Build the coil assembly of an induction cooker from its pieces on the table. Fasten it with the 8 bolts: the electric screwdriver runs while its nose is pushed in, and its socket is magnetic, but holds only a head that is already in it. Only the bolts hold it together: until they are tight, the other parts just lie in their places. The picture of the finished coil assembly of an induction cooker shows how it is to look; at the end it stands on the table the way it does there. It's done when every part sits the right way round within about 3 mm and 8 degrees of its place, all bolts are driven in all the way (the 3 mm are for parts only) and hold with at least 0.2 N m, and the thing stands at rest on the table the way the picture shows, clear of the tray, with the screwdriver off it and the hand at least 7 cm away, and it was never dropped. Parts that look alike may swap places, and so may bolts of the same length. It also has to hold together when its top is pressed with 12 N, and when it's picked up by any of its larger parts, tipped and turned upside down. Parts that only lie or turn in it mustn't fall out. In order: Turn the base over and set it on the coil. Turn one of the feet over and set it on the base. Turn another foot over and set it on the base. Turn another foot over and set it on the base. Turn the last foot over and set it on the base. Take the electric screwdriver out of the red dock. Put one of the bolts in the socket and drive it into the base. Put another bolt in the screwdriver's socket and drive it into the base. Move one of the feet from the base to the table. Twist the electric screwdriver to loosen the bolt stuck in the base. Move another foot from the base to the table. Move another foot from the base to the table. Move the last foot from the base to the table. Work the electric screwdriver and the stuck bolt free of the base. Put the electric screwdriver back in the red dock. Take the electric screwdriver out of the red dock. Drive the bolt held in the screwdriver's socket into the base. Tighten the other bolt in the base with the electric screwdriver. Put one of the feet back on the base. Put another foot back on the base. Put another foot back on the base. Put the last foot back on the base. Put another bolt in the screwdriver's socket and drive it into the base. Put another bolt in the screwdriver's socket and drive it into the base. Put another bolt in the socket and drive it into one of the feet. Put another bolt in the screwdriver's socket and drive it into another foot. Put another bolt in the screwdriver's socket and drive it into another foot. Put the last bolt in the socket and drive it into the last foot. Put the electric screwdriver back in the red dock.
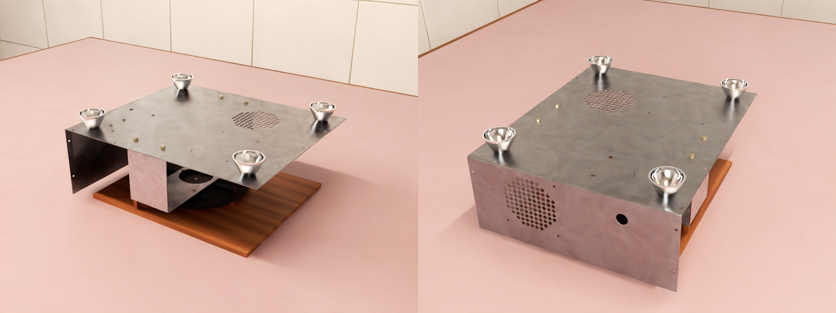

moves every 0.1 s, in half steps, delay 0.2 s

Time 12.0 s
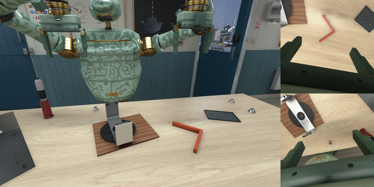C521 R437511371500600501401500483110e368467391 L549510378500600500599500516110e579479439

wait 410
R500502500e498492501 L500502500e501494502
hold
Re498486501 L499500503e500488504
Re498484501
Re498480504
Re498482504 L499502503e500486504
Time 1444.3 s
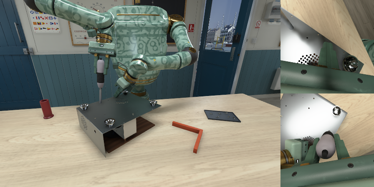C521 R457531392487594470401489507031e396456408 L468564408441577525540500592000e565517428

hold
hold
hold
R515512502502498503500
R514512501502506503500
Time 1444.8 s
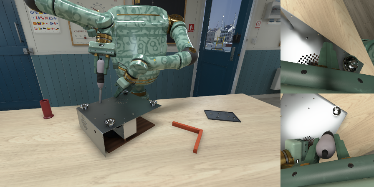C521 R457531392487594470401489507031e396456408 L468564408441577525540500592000e565517428

R513512499503516501500 L497518502
R511512498503520501500
R511510498503518498500
R508510498505520497500 L498518504
R510508497506518499500
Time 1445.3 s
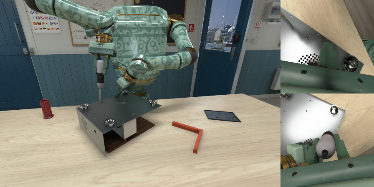C521 R457531391485595472403491524031e397457408 L468564408441577525540500592000e564517428

R511508498504510500500
hold
hold
hold
hold
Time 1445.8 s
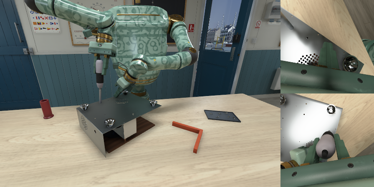C521 R457531391483595474406492532031e397457408 L468564408441577525540501592000e565517428

hold
hold
hold
hold
hold
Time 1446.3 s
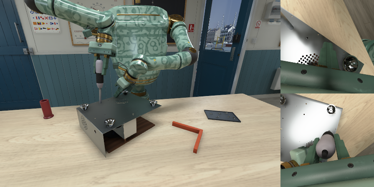C521 R457531391483595474406492532031e397457408 L468564408441577525539501592000e565517428

hold
hold
R511508498503504501500
R510506497503512501500
R507504496503516501500
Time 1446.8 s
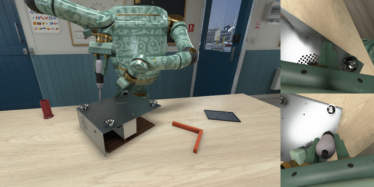C521 R456531391483595475406492534031e397458408 L468564408441577525539501592000e565517428

R506504494503516501500
R504504495503518501500
R503502498503516501500
hold
R505504497504502502500
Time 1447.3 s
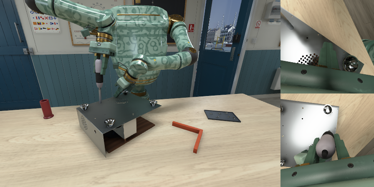C521 R456530390480595478413493549031e398458407 L468564408441577525539501592000e565517428

hold
hold
hold
hold
hold
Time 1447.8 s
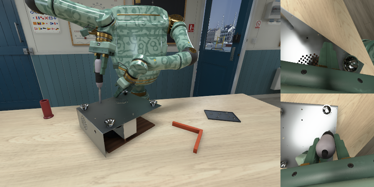C521 R456530390480596479414493550031e398458407 L468564408441577525539501592000e565517428

hold
hold
hold
R504502500
hold
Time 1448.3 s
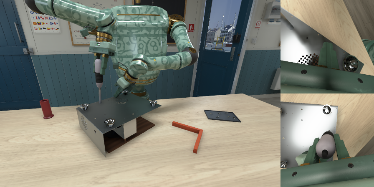C521 R456530390480596479414493550031e398458407 L468564408441577525539501592000e565517428

R506500499
R506500499503500505500
R505498497
hold
hold
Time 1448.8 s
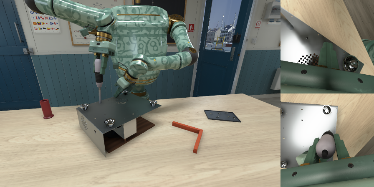C521 R456530390480596479414493550031e398458407 L468564408441577525539501592000e565517428

hold
R506498499
hold
hold
hold
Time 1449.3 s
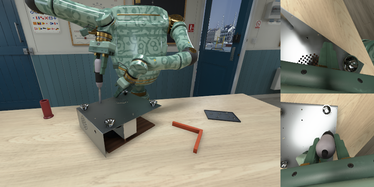C521 R456530390480596479414493550031e398458407 L468564408441577525539501592000e565517428

hold
hold
hold
R504496500
R503494498502498503500
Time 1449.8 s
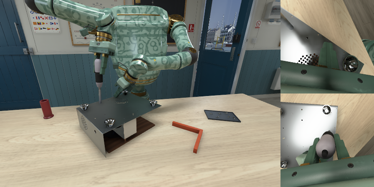C521 R456530390480596479414493550031e398458407 L468564408441577525539501592000e565517428

R503492498
R503492498502498503500
R503490498
R503490498501500502500
hold
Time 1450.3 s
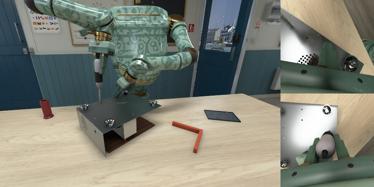C521 R456530390481596479414494550031e397458408 L468564408441577525539501592000e565517428

hold
hold
hold
hold
hold
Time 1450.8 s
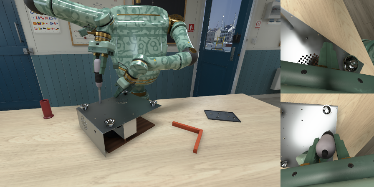C521 R456530390481596479414494550031e396458408 L468564408441577525539501592000e565517428

hold
hold
hold
R504490500502498503500
hold
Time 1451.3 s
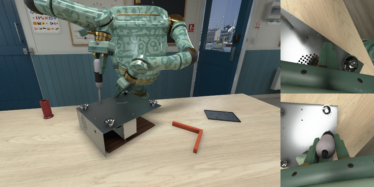C521 R455530390482596479414494550031e396458408 L468564408441577525539501592000e565517428

hold
R506490499
R506490499501500506500
R508490498
hold
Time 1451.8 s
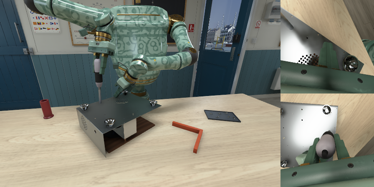C521 R456530390481596479414494550031e397458408 L468564408441577525540501592000e565517428

hold
hold
hold
hold
hold
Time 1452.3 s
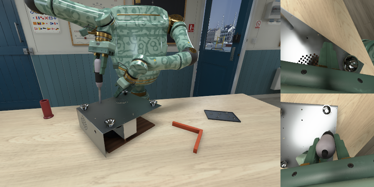C521 R456530390481596479414494550031e397458407 L468564408441577525540501592000e565517428

hold
hold
hold
hold
R506490499501498502500 L499516505
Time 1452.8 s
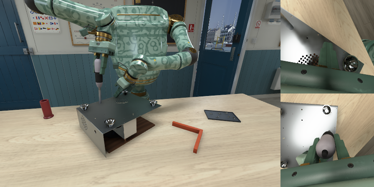C521 R456530390481596479414494550031e397458407 L468564408441577525540501592000e565517428

R503490498
R502492499500498500500 L499514505
R501492502499500498500
R501492502499500498500
R500494500499498498500 L499512503
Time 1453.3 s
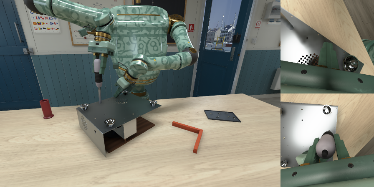C521 R455530390483596478414496550031e396458408 L468564408441577525539501592000e565517428

R500494500499498498500
L499510503
R503496501500500500500
hold
hold
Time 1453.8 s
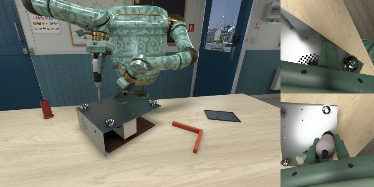C521 R454530390486596478414499550031e393459410 L468564408441577525540500592000e564517428

hold
hold
hold
hold
hold
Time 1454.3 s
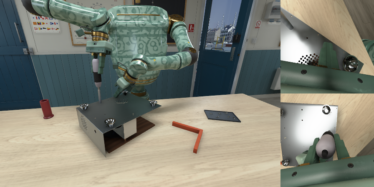C521 R454530390486596478414499550031e393459410 L468564408441577525540500592000e564517428

hold
hold
R504494500498498501500
R501494502
R500494500499498498500
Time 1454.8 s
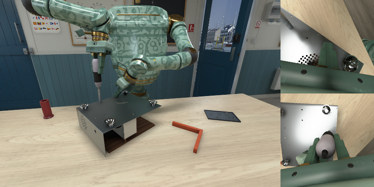C521 R454530390486596477413500550031e392459411 L468564408441577525540500592000e564517428

R499494498499500498500
R500494500499500498500
R500494500
R500494500497498499500
hold
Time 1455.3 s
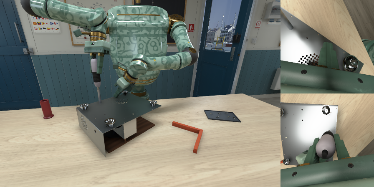C521 R453530390489597477414502550031e389460413 L468564408441577525540501592000e564517428

hold
hold
hold
hold
hold
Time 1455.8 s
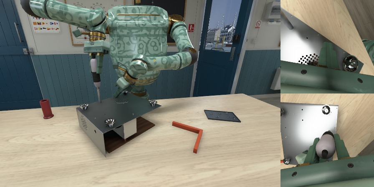C521 R452530390490597477413503550031e388460413 L468564408441577525539501592000e564517428

hold
hold
hold
R503494501498500501500
hold
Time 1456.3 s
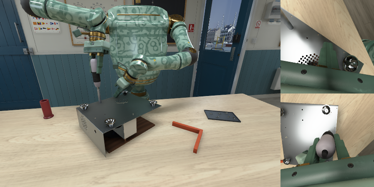C521 R452530390490597477413503550031e388460413 L468564408441577525539501592000e564517428

R500496500500500500500
R500496500499500498500
hold
R501496502
hold
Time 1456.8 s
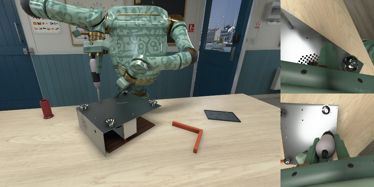C521 R452530390491597477414504550031e388461414 L468564408441577525539501592000e564517428

hold
hold
hold
hold
hold
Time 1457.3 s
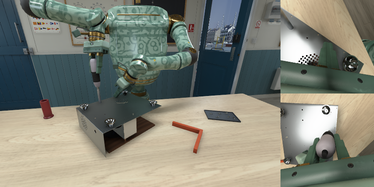C521 R452530391491597477414504550031e387461414 L468564408441577525539501592000e564517428

hold
R500498500500500500500
hold
hold
hold
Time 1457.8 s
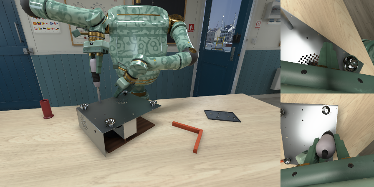C521 R452530390491597477414504550031e387461414 L468564408441577525539501592000e564517428

hold
hold
hold
hold
hold
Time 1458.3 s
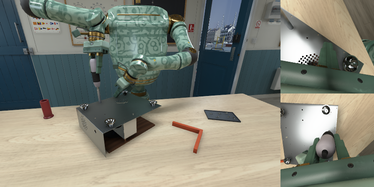C521 R452530390491597477414504550031e387461414 L468564408441577525539501592000e564517428

hold
hold
hold
hold
hold
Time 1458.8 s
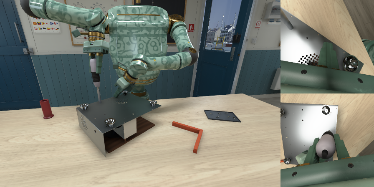C521 R452530390491597477414504550031e387461414 L468564408441577525539501592000e564517428

hold
hold
hold
hold
hold
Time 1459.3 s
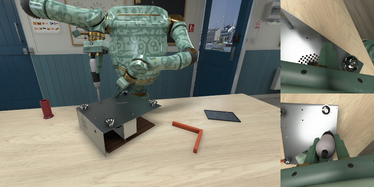C521 R452530390491597477414504550031e387461414 L468564408441577525539501592000e564517428

hold
hold
hold
hold
hold
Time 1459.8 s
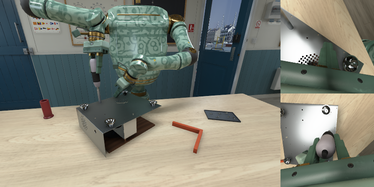C521 R452530390491597477414504550031e387461414 L468564408441577525539501592000e564517428

hold
hold
hold
hold
hold
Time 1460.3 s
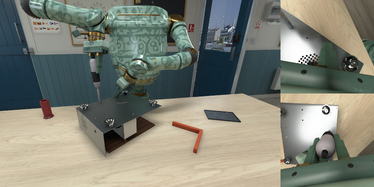C521 R452530390491597477414504550031e387461414 L468564408441577525539501592000e564517428

hold
hold
hold
hold
hold
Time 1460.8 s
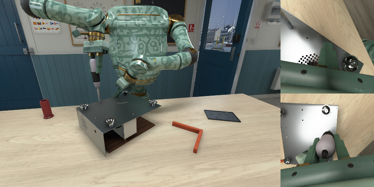C521 R452530390491597477414504550031e387461414 L468564408441577525539501592000e564517428

hold
hold
hold
hold
hold
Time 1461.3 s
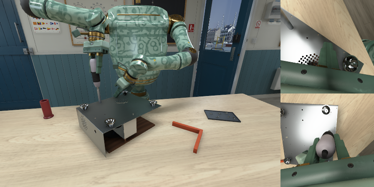C521 R452530390491597477414504550031e387461414 L468564408441577525539501592000e564517428

hold
hold
hold
hold
hold
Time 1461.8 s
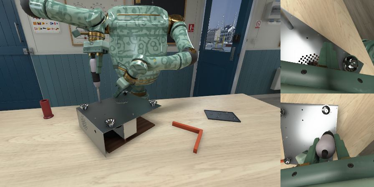C521 R452530390491597477414504550031e387461414 L468564408441577525539501592000e564517428

hold
hold
hold
hold
hold
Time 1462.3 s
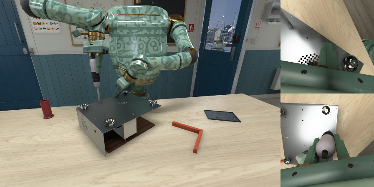C521 R452530390491597477414504550031e387461414 L468564408441577525539501592000e564517428

hold
hold
hold
hold
hold
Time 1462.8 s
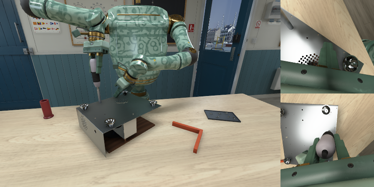C521 R452530390491597477414504550031e387461414 L468564408441577525539501592000e564517428

hold
hold
hold
hold
hold
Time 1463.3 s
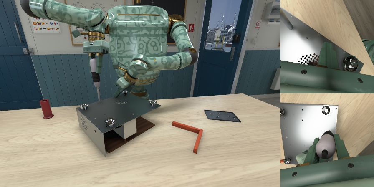C521 R452530390491597477414504550031e387461414 L468564408441577525539501592000e564517428

hold
hold
hold
hold
hold
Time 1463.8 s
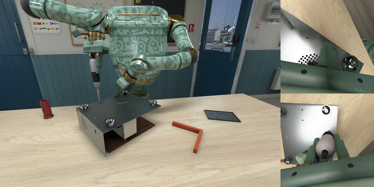C521 R452530390491597477414504550031e387461414 L468564408441577525539501592000e564517428

hold
hold
hold
hold
hold
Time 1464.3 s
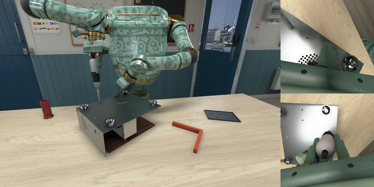C521 R452530390491597477414504550031e387461414 L468564408441577525539501592000e564517428

hold
hold
hold
hold
hold
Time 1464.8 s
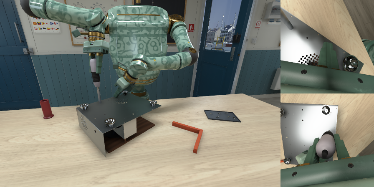C521 R452530390491597477414504550031e387461414 L468564408441577525539501592000e564517428

hold
hold
hold
hold
hold
